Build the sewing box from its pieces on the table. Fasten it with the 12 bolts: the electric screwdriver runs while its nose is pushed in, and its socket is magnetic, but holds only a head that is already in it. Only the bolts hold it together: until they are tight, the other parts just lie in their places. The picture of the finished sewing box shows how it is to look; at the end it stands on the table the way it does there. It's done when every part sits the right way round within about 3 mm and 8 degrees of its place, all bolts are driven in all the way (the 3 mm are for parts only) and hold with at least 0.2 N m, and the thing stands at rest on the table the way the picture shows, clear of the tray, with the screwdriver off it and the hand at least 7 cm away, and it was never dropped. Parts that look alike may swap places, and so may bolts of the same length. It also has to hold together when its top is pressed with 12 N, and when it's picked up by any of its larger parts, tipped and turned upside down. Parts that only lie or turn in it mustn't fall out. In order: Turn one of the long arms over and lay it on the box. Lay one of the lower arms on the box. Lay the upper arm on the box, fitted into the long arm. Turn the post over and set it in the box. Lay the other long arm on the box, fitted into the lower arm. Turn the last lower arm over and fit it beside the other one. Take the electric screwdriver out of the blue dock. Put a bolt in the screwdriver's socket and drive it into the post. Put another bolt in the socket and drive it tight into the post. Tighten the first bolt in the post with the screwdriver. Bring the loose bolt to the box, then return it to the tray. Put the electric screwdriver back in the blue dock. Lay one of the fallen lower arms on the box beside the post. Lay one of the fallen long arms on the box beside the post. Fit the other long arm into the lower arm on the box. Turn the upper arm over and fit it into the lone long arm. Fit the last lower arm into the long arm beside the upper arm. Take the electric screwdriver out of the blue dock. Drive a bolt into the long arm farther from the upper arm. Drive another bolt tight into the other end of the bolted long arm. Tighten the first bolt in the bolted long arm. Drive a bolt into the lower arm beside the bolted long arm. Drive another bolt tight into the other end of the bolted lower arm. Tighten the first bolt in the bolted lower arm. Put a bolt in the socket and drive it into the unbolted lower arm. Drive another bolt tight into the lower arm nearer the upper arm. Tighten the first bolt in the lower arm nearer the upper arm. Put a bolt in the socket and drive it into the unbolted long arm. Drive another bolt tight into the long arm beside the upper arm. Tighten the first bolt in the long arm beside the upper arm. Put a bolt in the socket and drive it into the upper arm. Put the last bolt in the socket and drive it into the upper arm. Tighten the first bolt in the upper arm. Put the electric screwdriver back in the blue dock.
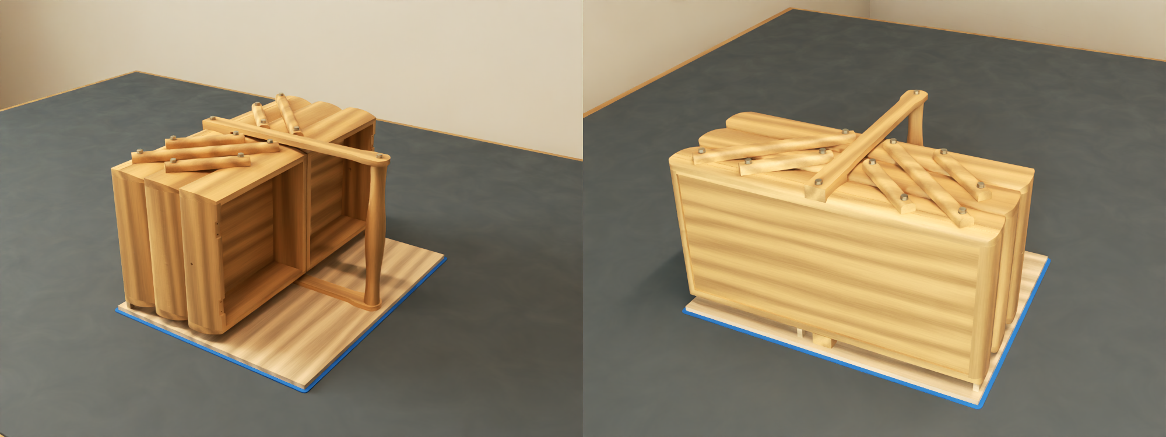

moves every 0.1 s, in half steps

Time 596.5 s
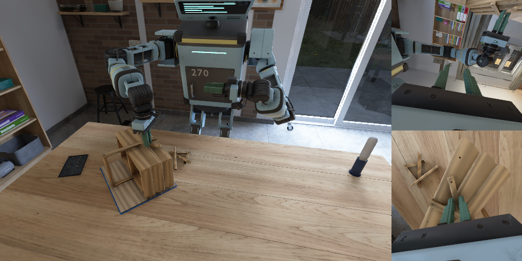C533 R452632426500600500477500403012e413564491 L511581454402500522478500402034e611627483

hold
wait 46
R501502501
R503506503
R503508506
R503508506
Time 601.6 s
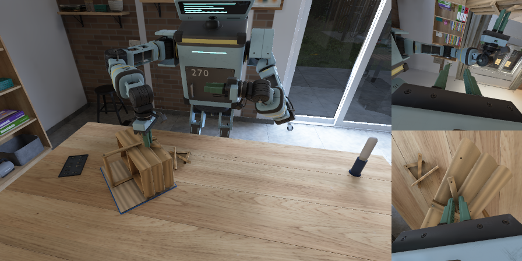C533 R453633427500600500477500403012e412565491 L511581454402500522478500402034e611627483

R503510506
R503510506
R503510503
R500508500
R500506500
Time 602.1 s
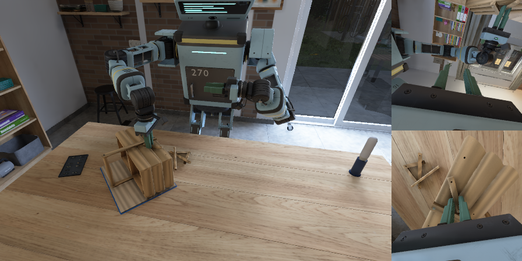C533 R453636428500600500477500403012e412566492 L511581454402500522478500402034e611627483

R500504500
R500504500
hold
R500506500
R500500500
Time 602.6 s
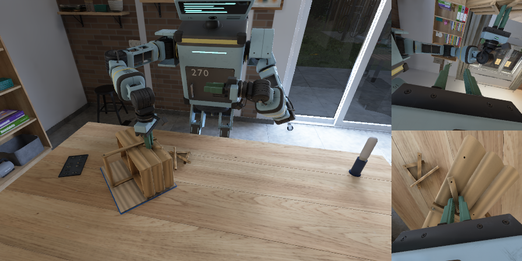C533 R453636428500600500477500403012e412566492 L511581454402500522478500402034e611627483

hold
hold
hold
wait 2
R500500500500500500514
R500500500501500499508
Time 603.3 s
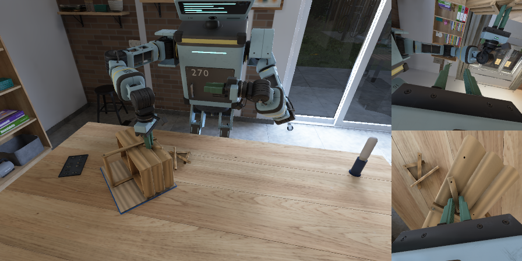C533 R453636428500600500477500403020e412566492 L511581454402500522478500402034e611627483

hold
hold
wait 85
R500494500
R500486500
R500476500
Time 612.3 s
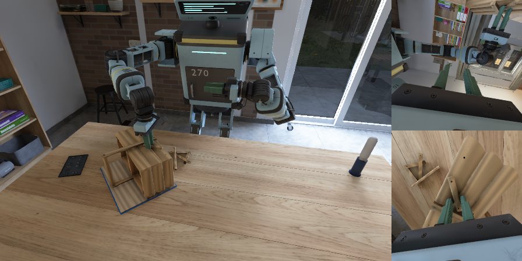C533 R453634428500600500477501403020e412566492 L511581454402500522478500402034e611627483

R500466500
R500456500
R500452500
R500458500
R500472500
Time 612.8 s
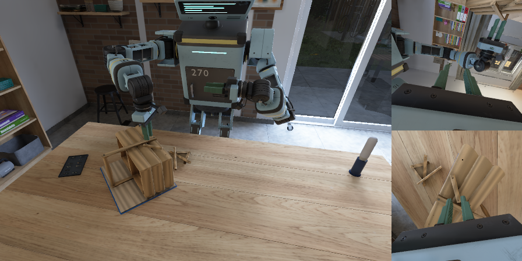C533 R453624428500600500477500403020e411561492 L511581454402500522478500402034e611627483

R500486500
hold
hold
hold
hold
R500500500
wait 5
R500500500500498500500
R501500501500494500500
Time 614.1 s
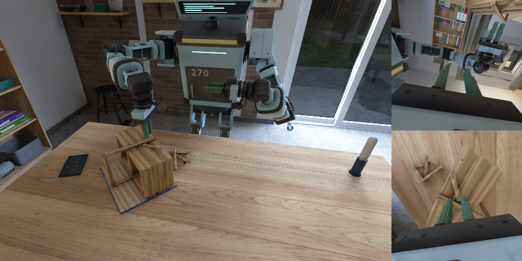C533 R453622428500600500478501402020e411560492 L511581454402500522478500402034e611627483

R501500501500490500500
R503500503500488500500
R503502503500484500500
R504502501500482500500
R506502503500478500500
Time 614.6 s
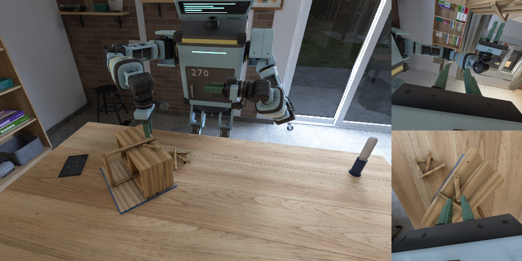C533 R454622428500600501492501400020e411560492 L511581454402500522478500402034e611627483

R506500503501474501500
R504502504501472501500
R506502506500470500500
R506502506500466500500
R507502504501462501500
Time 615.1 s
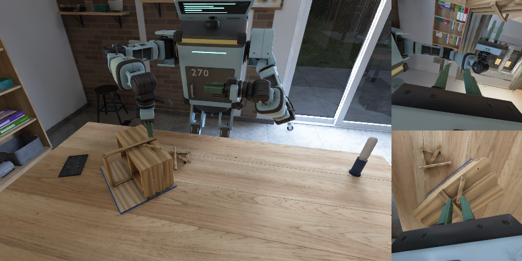C533 R455622430499600501522501402020e412560492 L511581454402500522478500402034e611627483

R508502506501458501500
R508502506501456501500e503494497
R508502506501456501500
R510502507503452500500
R510502507503450500500
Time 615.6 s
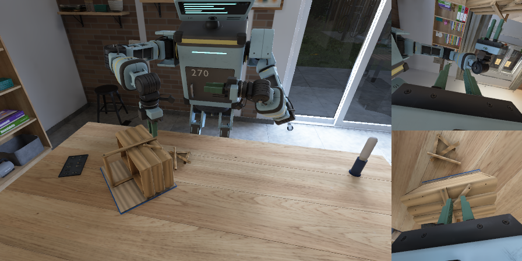C533 R458623432497600502561503421020e412560491 L511580454402500522478500402034e611627483

R508504509503448500500
R510504510503446500500
R511502509503444500500
R511502509503442500500
R511502509504440499500
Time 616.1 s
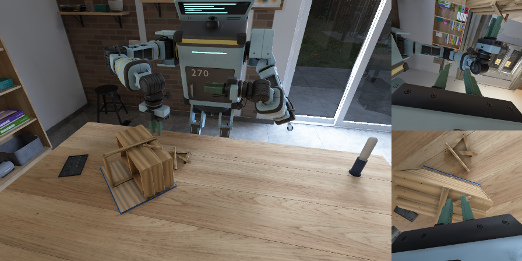C533 R460624434495600503593505464020e413561491 L511581454402500522478500402034e611627483

R510504510506438500500e506494497
R510504510506436500500
R511502509504436499500
R511504512506434497500
R510502510506434497500
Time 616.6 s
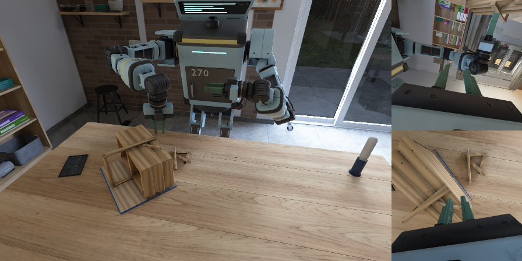C533 R463625437494600505597505524020e414561490 L511581454402500522478500402034e611627483

R510502510506434500500
R511502512506432500500
R511504512507432499500
R510504510506432497500
R510502510506432497500
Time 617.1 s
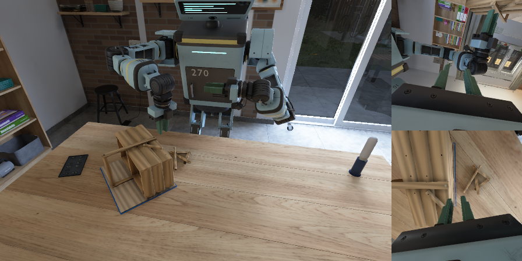C533 R466625440491599505563501578020e415562489 L511581454402500522478500402034e611627483

R510502510509434497500e506494497
R511502512509434497500
R510502510509434497500
R508504511509434497500
R510502510507436499500
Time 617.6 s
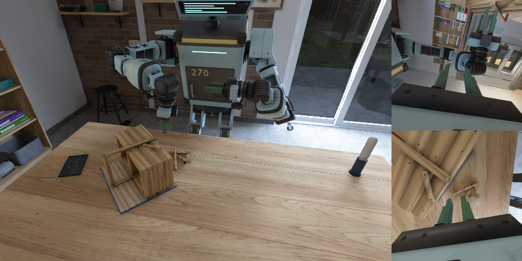C533 R468626442489599507505494600020e417561489 L511581454402500522478500402034e611627483

R510502510507438499500
R510502510509438497500
R507502510509440497500
R507502510509442497500
R507502510509444497500
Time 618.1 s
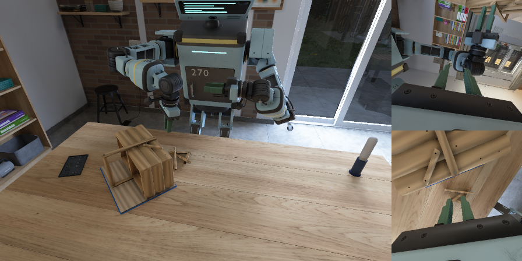C533 R471627445486599507450487586020e417562488 L511581454402500522478500402034e611627483

R508502509509444497500
R508502509509446497500
R505502509509450497500
R505502509509452497500
R507502507507454499500
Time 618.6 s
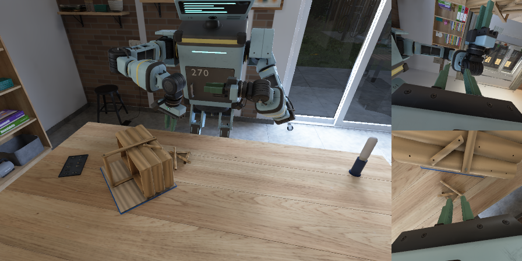C533 R473627448485598508416483551020e418563488 L511581454402500522478500402034e611627483

R506502506507458499500
R504500507507460499500
R504500507507462499500
R504500504506466497500
R504502504506468497500e501494499
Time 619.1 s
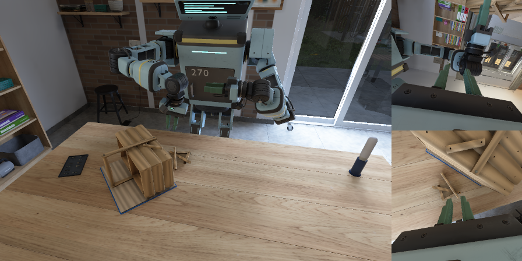C533 R474628449483598508403482516020e419563487 L511581454402500522478500402034e611627483

R503502506504470499500
R503500506504474499500
R503500503504478499500
R503500503504482499500
R503502503503484500500
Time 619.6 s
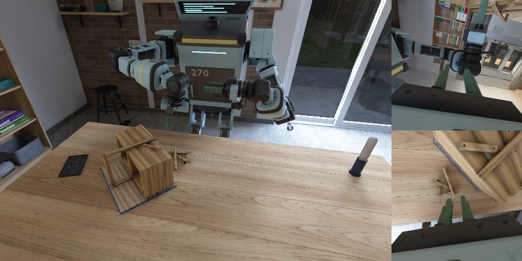C533 R475628451482598508402483494020e419562487 L511581454402500522478500402034e611627483

R503502503503488500500
R500500503503492500500
R499500501500494500500
R500500500500496500500
hold
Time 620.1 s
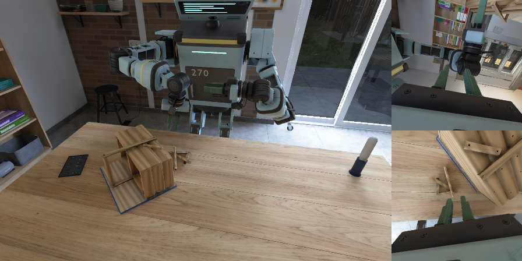C533 R475628451482598508402483487020e420562487 L511581454402500522478500402034e611627483

hold
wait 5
R500504500
R500514500
R500528500500500500504
R500542500
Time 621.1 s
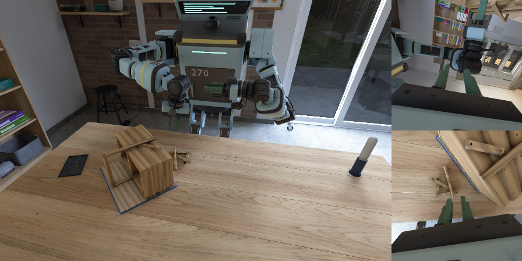C533 R475631451482598508402483487020e420564486 L511581454402500522478500402034e611627483

R500552500
R500558500
R500560500
R500562500
R500562500
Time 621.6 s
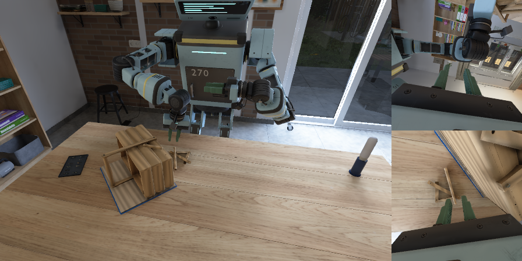C533 R475648451482598509402483487024e422574486 L511581454402500522478500402034e611627483

R499560501
R499558501
R499558499
R500550500
R500536500
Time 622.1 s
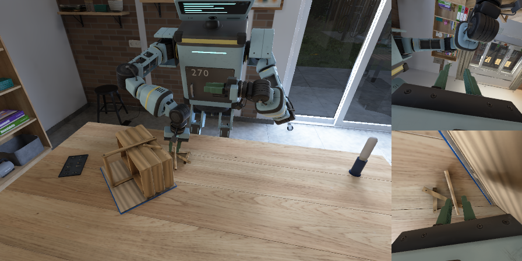C533 R475662451482598508402483487024e424581486 L511581454402500522478500402034e611627483

R501522501
hold
hold
R500500500
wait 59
R500502500
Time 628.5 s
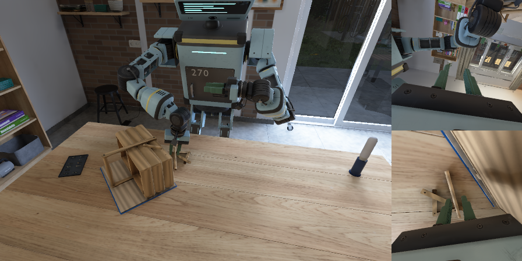C533 R475665451482598508402483487024e425583486 L511581454402500522478500402034e611627483

R501510499
R500522497
R500530497
R499532496
R500526497
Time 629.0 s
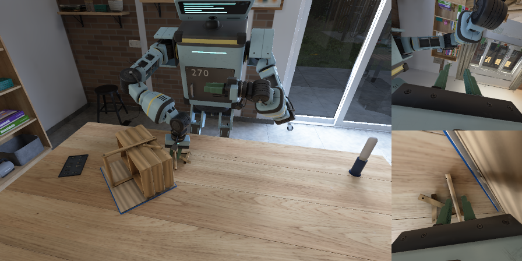C533 R475672450482598508402483487024e426586486 L511581454402500522478500402034e611627483

R500518500
R500512500
R500508500
R500506500
R499506501
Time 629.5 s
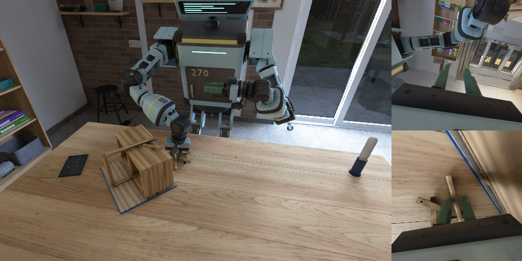C533 R475675450482598508402483487024e427588486 L511581454402500522478500402034e611627483

R499502501
R497500500
R496498499
R496496499
R497496500
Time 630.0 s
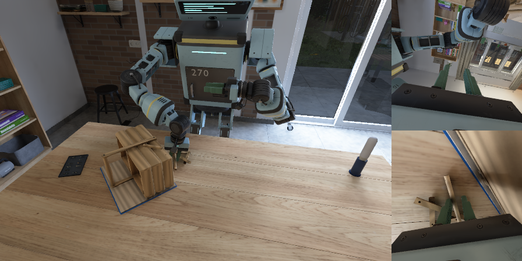C533 R474674450482598508402483487024e427588487 L511581454402500522478500402034e611627483

R497498500
R496498499
R496496499
R496496499
R496496499
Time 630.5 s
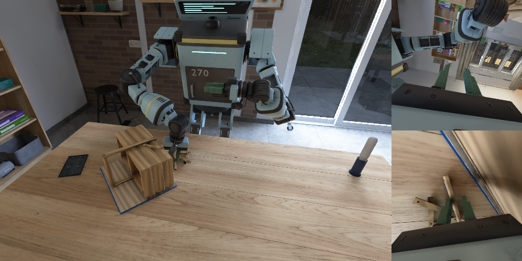C533 R473673450482598508402483487024e426587487 L511581454402500522478500402034e611627483

R496498499
R496496499
R497492500
R499488501
R499484504
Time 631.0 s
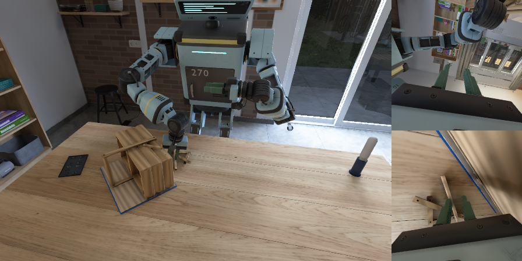C533 R472671450482598508402483487024e425586487 L511581454402500522478500402034e611627483

R500480508500500497504
R501478521500502492500
R502478534502502487500
R502478540502502484500
R501478541502502484500
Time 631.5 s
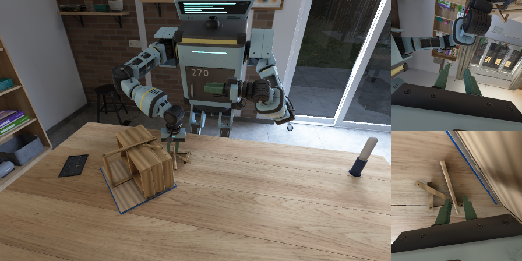C533 R472665458492599509401493489028e417583491 L511581454402500522478500402034e611627483

R501480538502500484500e463486525
R502482531502500487500
R501488518502502493503
hold
R500500500500500500495
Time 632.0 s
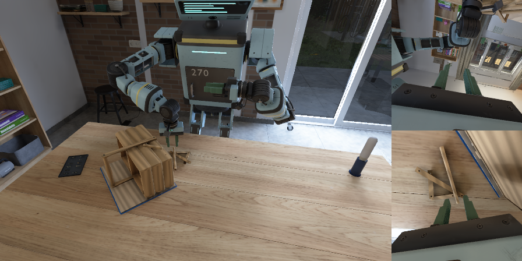C533 R472662463499599510401500489028e410581495 L511581454402500522478500402034e611627483

hold
hold
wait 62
R501504496500500503500
R503510483500498508500
R503518472498496513503
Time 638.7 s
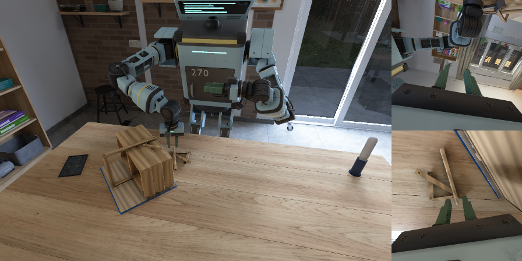C533 R473663462496599510401497489026e412582494 L511581454402500522478500402034e611627483

R505524462498496518500
R505526456500496520495
R505526456497496520500
R504524463497496517500
R502518476498498513505
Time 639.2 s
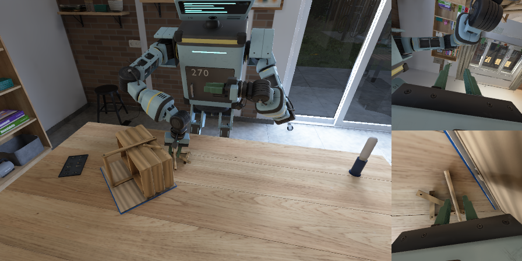C533 R474670451479597508403480485029e426585486 L511581454402500522478500402034e611627483

R502514487
R500512497
R500510500
R500510500
R501512501
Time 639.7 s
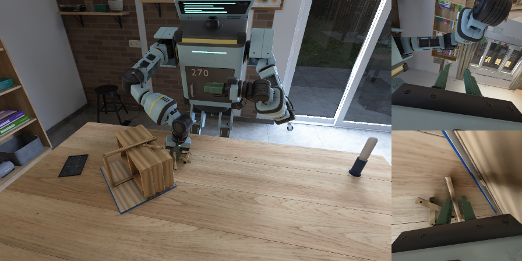C533 R474673449477597507404478485024e429586485 L511581454402500522478500402034e611627483

R500512503
R499508501
R497506500
hold
R499500499
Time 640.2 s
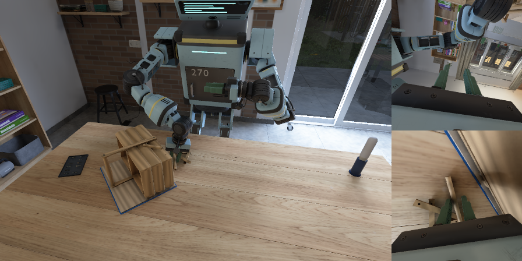C533 R474675450477597507404478485024e430588485 L511581454402500522478500402034e611627483

R499498499
R496496499
R496496499
R496496499
R497498500
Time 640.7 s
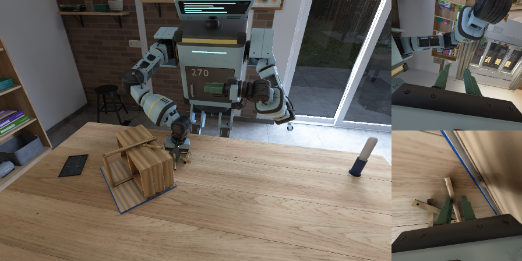C533 R473674449477597507404478485024e429587485 L511581454402500522478500402034e611627483

R497498500
R497498500
R497498500
R497498500
R494498500
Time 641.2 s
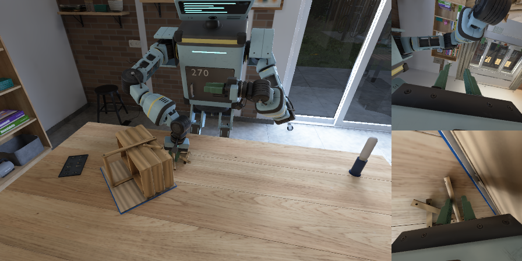C533 R472674449477597507404478485024e428587486 L511581454402500522478500402034e611627483

R494498500
R496500499
R496500499
R496498501
R497494500
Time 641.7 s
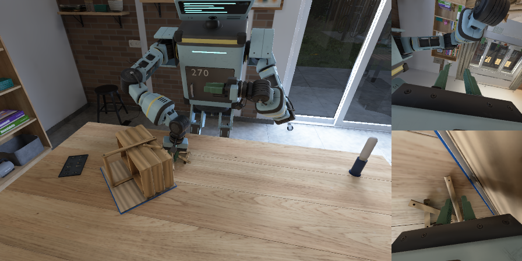C533 R471673449477597507404478485024e427586486 L511581454402500522478500402034e611627483

R497488500
R500484503
R501480510500500497500
R501478518500500492504
R501478530502502484500
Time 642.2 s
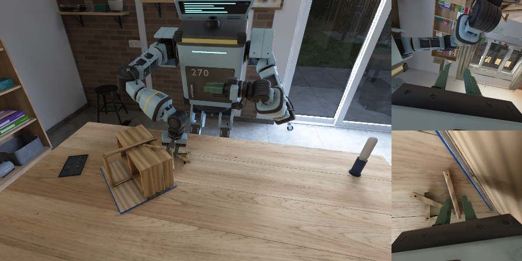C533 R471668452481598507403482485028e423584487 L511581454402500522478500402034e611627483

R502478540502502482500
R502476542502502482500
R502478540503502483500
R502480534503502483500
R501486527502502487500
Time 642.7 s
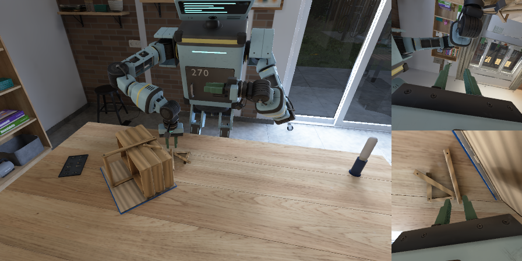C533 R471662462497600509401499487028e411581495 L511581454402500522478500402034e611627483

R500494514503500494503
hold
R501500499500500500497
hold
hold
hold
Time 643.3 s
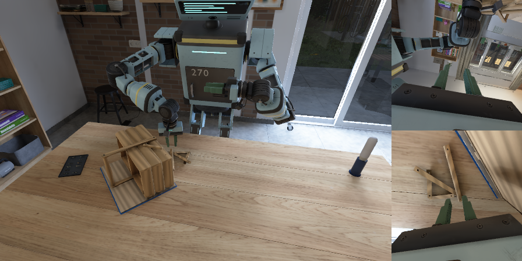C533 R471662463499599510401500487025e409581496 L511581454402500522478500402034e611627483

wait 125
R499502499
R500506494
R500514489499500504503
R500522480496498507500
R498528474496498507495
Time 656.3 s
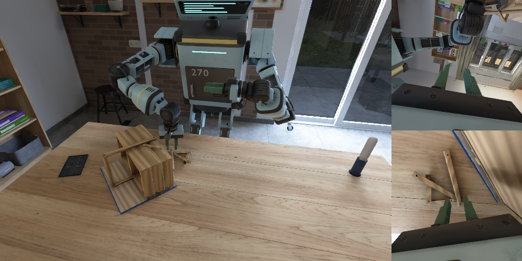C533 R471666460495600508401497486027e412583494 L511581454402500522478500402034e611627483

R498530472496498507500
R499530476496498507500
R499528482497498506500
R500526489497500503497
R500522494499500501500
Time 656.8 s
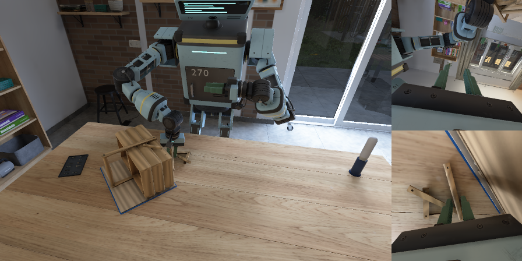C533 R471673455491599505401492485020e417586492 L511581454402500522478500402034e611627483

R499518499
R500514500
R500510500
R501506501
R499504501
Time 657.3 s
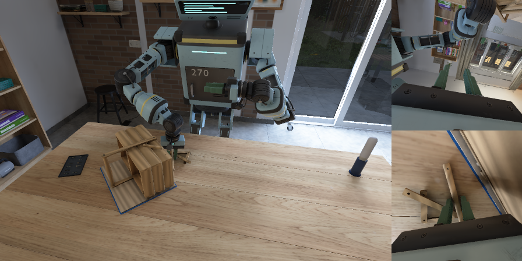C533 R471676455490599505402491485020e418588492 L511581454402500522478500402034e611627483

R500502500
hold
hold
R500500500500500500495
hold
R500500500500500500495
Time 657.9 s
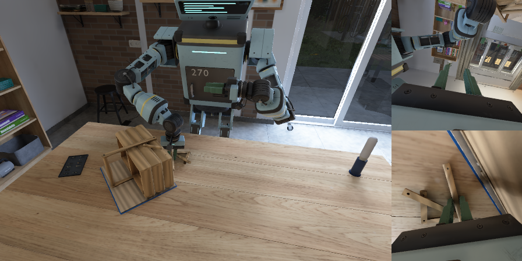C533 R471677455491599505402491485015e418589492 L511581454402500522478500402034e611627483

R500500500500500500495
hold
R500500500500500500496
hold
hold
